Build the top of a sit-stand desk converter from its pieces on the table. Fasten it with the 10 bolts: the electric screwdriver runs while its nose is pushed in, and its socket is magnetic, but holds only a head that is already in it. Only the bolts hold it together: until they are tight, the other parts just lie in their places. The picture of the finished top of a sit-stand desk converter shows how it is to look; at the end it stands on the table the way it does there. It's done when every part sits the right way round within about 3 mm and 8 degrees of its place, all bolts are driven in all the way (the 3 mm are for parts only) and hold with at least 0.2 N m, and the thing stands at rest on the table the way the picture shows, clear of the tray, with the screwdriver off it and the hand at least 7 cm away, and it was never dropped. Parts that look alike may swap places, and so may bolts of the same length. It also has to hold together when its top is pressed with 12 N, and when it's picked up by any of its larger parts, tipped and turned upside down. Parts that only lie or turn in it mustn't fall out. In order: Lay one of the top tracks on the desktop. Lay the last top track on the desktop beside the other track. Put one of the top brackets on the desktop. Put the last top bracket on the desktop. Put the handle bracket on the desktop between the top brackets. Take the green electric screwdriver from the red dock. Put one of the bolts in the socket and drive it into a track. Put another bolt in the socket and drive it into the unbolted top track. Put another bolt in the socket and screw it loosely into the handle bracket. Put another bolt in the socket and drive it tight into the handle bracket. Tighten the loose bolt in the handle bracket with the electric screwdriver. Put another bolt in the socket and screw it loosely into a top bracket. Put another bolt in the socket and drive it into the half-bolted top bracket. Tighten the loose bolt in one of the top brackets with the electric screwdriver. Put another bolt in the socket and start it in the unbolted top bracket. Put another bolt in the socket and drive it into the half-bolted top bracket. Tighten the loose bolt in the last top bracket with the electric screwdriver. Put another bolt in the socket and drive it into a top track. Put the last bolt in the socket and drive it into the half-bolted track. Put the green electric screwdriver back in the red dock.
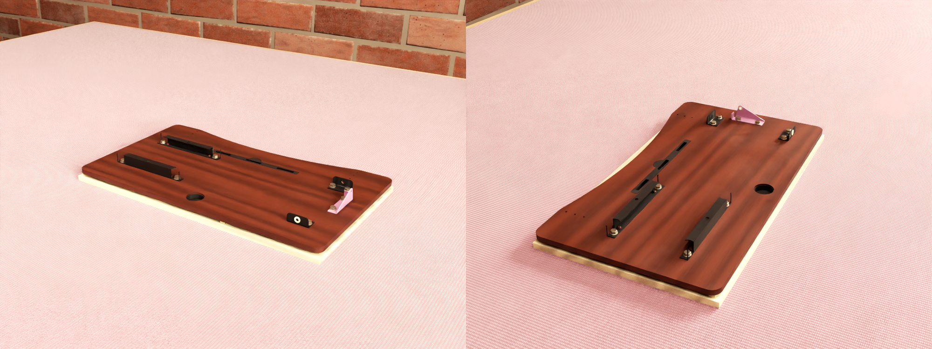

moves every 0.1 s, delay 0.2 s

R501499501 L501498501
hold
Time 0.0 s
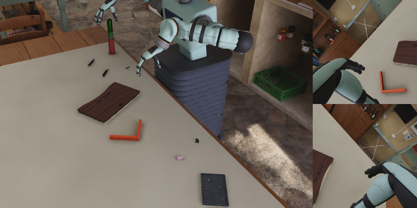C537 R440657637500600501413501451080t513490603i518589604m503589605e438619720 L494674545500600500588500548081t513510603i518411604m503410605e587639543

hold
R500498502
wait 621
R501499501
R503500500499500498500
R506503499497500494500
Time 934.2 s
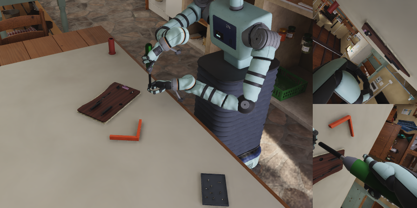C537 R485679579430549551452519415000t554581566i517533576m504522560e511677643 L493721573424507436565505424000t515467590i516456591m506463560e607724554

R502502503500507500500
R502502503500507500500
R502502502499506500500
R502502502499504500500m500503491
R501501502
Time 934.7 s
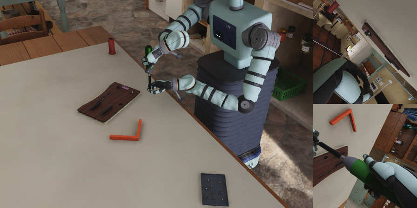C537 R486681580437549560441519422000t554581566i517533576m504522560e516680639 L493721573424507436565505424000t515467590i516456591m506463560e607724554

hold
R501498502
R502499502
hold
hold
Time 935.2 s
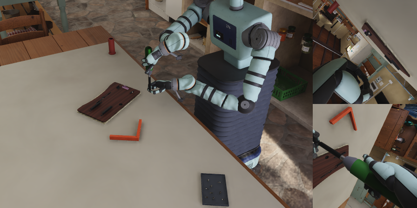C537 R486682580438549561439519423000t554581566i517533576m504522560e517681639 L493721573424507436565505424000t515467590i516456591m506463560e607724554

R502498502
hold
hold
R502498501500499500500
R501498501500497500500
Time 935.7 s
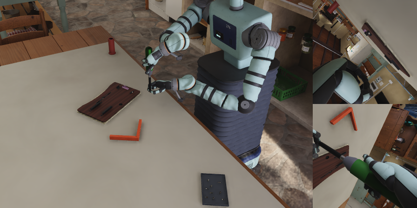C537 R486683580438549561439519423000t554581566i517533576m504522560e517682639 L493721573424507436565505424000t515467590i516456591m506463560e607724554

R500498501499495499500
R500498501499493499500e488492509
R500498500500492500500
R500498499499492500500
R500498499499492499500
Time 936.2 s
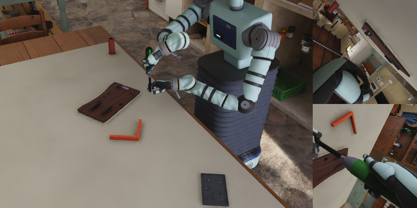C537 R486683580433549555446519418000t554581566i517533576m504522560e514680641 L493721573424507436565505424000t515467590i516456591m506463559e607724554

R500498500500492499500
R500498500500492499500
R499498499499492499500
R500498499499493500500m500503491
R500498500500494500500
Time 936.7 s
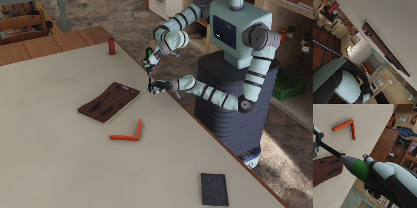C537 R485683578425549544460519411000t554581566i517533576m504522560e509678646 L493721573424507436565505424000t515467590i516457591m506463559e607724554

R500498500500495499500
R501498500499496499500
hold
Rm500503491
hold
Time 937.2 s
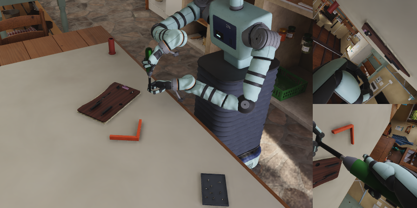C537 R484684577421549537468519407000t554581566i517533575m505522560e506676650 L493721573424507436565505424000t515467590i516457591m506463559e607724554

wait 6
R501496501
R501495501
R502494501
R502493501
R502491500500500500500
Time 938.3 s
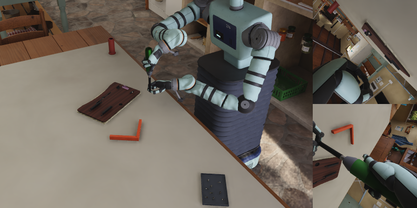C537 R484683577421549537468519407000t554581566i517533575m505522560e506676650 L493721573424507436565505424000t514467590i516457591m506463559e607724554

R502491501e498493498
R502492502
R501492501
R501493501500500499500
hold
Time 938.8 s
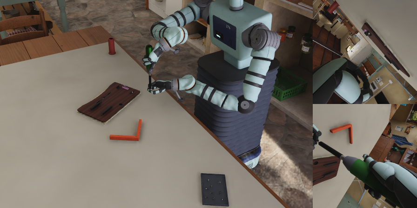C537 R485680577421548537468519407000t554581566i517533575m505522560e505674649 L493721573424507436565505424000t515467590i516457591m506463559e607724554

R501497502
R501497501
hold
hold
hold
hold
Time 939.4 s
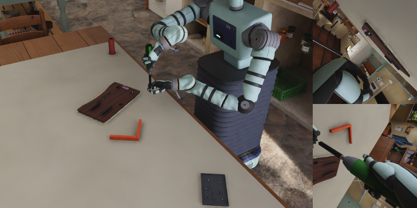C537 R484679577421549537469519407000t554581566i517533575m505522560e506673648 L493721573424507436565505424000t515467590i516457591m506463559e607724554

hold
hold
hold
hold
hold
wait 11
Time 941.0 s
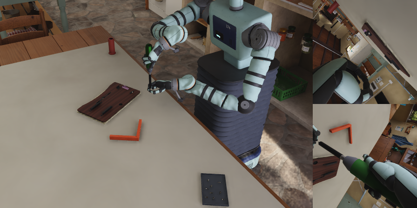C537 R484679577421549537469520407000t554581566i517533575m505522560e506673648 L493721573424507436565505424000t515467590i516457591m506463559e607724554

hold
hold
hold
hold
hold
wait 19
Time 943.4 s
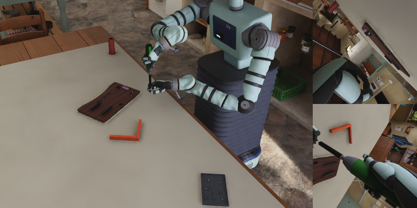C537 R484679577421549537469520407000t554581566i517533575m505522560e506673648 L493721573424507436565505424000t515467590i516457591m506463559e607724554

hold
hold
hold
hold
hold
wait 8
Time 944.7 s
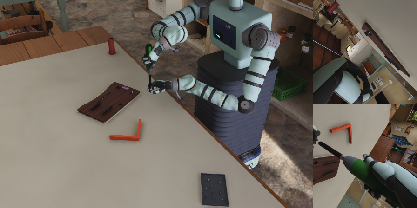C537 R484679577421549537469520407000t554581566i517533575m505522560e506673648 L493721573424507436565505424000t515467590i516457591m506463559e607724554

hold
hold
hold
hold
hold
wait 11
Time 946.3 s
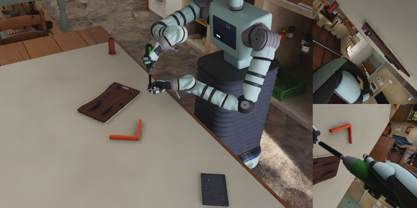C537 R484679577421549537469520407000t554581566i517533575m505522560e506673648 L493721573424507436565505424000t515467590i516457591m506463559e607724554

hold
hold
hold
hold
hold
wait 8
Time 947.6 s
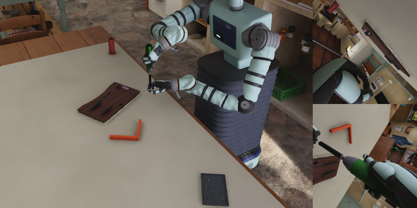C537 R484679577421549537469520407000t554581566i517533575m505522560e506673648 L493721573424507436565505424000t515467590i516457591m506463559e607724554

hold
hold
hold
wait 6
L506497502t500501500i500499500
R501497502500499500500 L512495503t500504500i499495500m500500502
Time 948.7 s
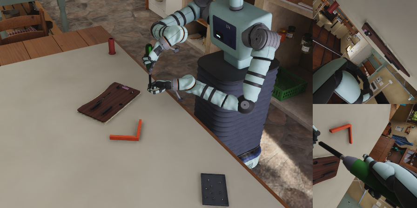C537 R484679577421549537469520407000t554581566i517533575m505522560e506673648 L493721573424507436565505424000t515467590i516457591m506463559e607724554

L518493503502500500500t500506501i499492501
R501497502 L521492504504500500500
R500497503500499500500 L518493505508500500500t500503500m500500501
R499497504499498500500 L513495504512500500500
R497498505499498500500 L506497504515500499500e504501502
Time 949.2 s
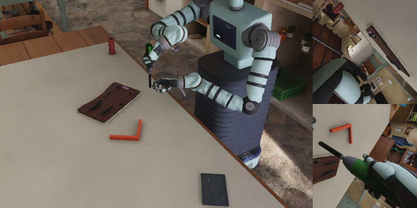C537 R484678577420548536470520407000t554581566i517533575m505522560e505673649 L501719574424511436564509424003t514472591i515449592m506463561e613725553

R496498507500498500500 L500499504517500499500
R495499508500496499500 L497500504518500499500
R493500509500496499500 L497500503518500499500
R491500510500495500500 L497499503518499499500
R490501512500495500500 L496500503518498498500
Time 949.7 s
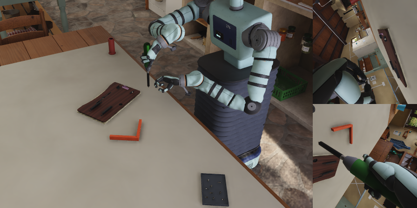C537 R482679580418548531475520405000t554581566i517533575m505522560e503673654 L502719576424531443565531430004t514473590i515449592m506464562e615726555

R488502514499494500500 L496500503518498498500
R487502515499494500500 L497500502518498498500
R486503516500494500500 L496499502518497498500
R486504516500493499500 L496499502517497497500
R486506517500493499500 L496500502517497497500
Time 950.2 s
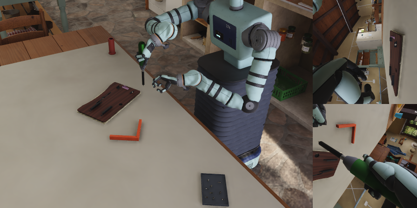C537 R474681586415548522485519403000t554581566i517533575m505522560e497674665 L500721578427552455568550447004t514473590i515449592m506464562e614729560

R486506517500493500500m500503491 L496500502518496497500
R486507516500493500500 L497500502517496496500e492501509
R487507514500494499500 L497500502517496496500e491498501
R488507513500495499500i500498493m500503491 L496500502517495496500e490497500
R490507512500495500500 L496500501517495496500e489496498
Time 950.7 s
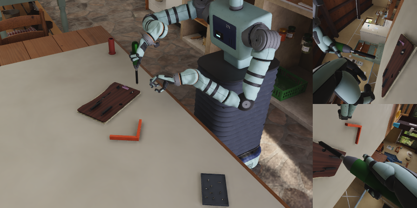C537 R466686595413548511498519402000t554581566i517533575m505522559e494675681 L497722579434569471575559471004t514473590i515449592m506464562e610730567

R492506510500496500500 L496500501517495495500e488495493
R493505508500497499500i500498493 L496500501516494494500e488495495
R494504506499497499500 L497500501516494494500e488495497
R496504505499497500500 L497500502516494494500e489495498
R498505504 L496501502516494494500e488495497
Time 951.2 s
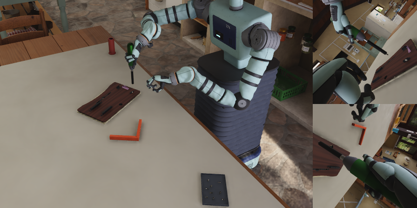C537 R460690600412548504506519402000t555581566i517532574m505522559e494676691 L495723580443582490582557498004t514473590i515449592m506464562e605728565

R499503503 L496500501516494494500e487493493
R500503502501499499500 L497500501515493493500e487492492
R501502501 L496501501515493492500e486492494
R501501501500500500500 L496501501515494492500e486491495
R502500501 L497501501515494492500e487491495
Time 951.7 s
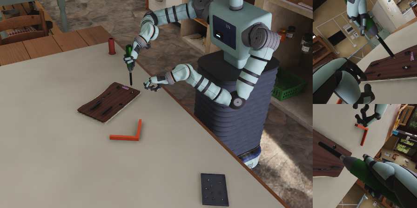C537 R458694601412548502509519402000t555580566i517532574m505522559e494677694 L492725582454588510587542524004t514473590i515449592m506464562e599725563

R502499500 L497500501515493491500e486490494
L496501501514493491500
R502498500 L496502502513494491500e486493500
R502498500 L497503502513495491500e487491495
L498504500510495493500
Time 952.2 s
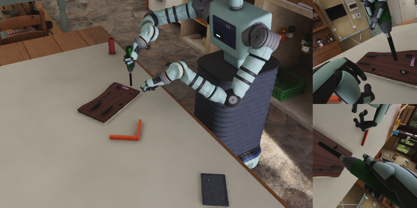C537 R458695601412548502509519402000t555580566i517532574m505522559e494678695 L490726583467589531588517544004t514473590i515449592m506464562e592721561

L499506500507496495500
L500506501505498497500
L500505500502499498500
L501502500
hold
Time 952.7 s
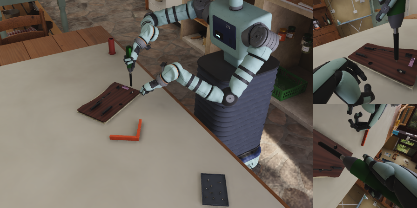C537 R458695601412548502509519402000t555580566i517532574m505522559e494678695 L488730584474587542586500552004t514473590i515449592m506464562e588719561

hold
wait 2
B503500500
B512500500
B524499500
B536499500
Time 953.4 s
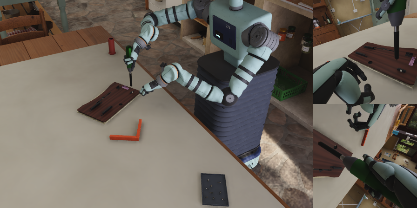C537 R458695601412548501509519402000t555580566i517532574m505522559e494678694 L488730584474587542586500552004t514473590i515449592m506464562e588719561

B546499500
B551499499
B552499499
B550499500
B543499500
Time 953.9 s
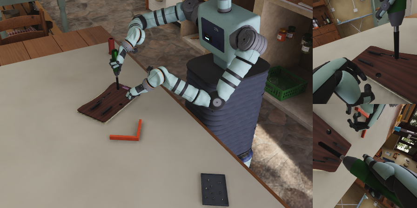C537 R439696591412548502509519402000t555580566i517532574m505522559e476678685 L469731574475587542586500552004t514473590i515449592m506464562e569719552

B532499500
B520499500
L504496502
hold
hold
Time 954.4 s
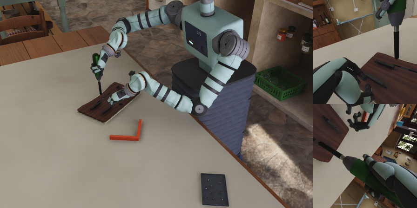C537 R420696582412548502509519402000t555580566i517532574m505522559e457678676 L451731564475587542586500552004t514473590i515449592m506464562e551719542

hold
hold
hold
hold
hold
